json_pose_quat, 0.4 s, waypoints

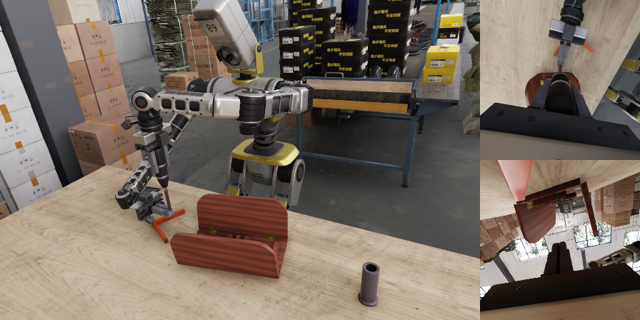R 491 -59 868, -2 100 -1, -100 -2 0, 3. L 490 -49 1041, 1 1 -100, -100 -3 -1, 38. Base. Camera 1087 664 1462, -74 -52 -43, -53 84 -10
{"right": {"position": [0.491, -0.059, 0.868], "rotation": [0.492, -0.507, 0.495, 0.504], "gripper": 0.003}, "left": {"position": [0.490, -0.049, 1.041], "rotation": [0.004, -0.717, 0.698, 0.000], "gripper": 0.038}, "base": [0.000, 0.000, 0.000]}

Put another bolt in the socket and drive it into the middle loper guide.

{"right": {"position": [0.491, -0.058, 0.869], "rotation": [0.494, -0.505, 0.494, 0.507], "gripper": 0.018}, "left": {"position": [0.489, -0.049, 1.041], "rotation": [-0.001, -0.717, 0.697, 0.000], "gripper": 0.000}}
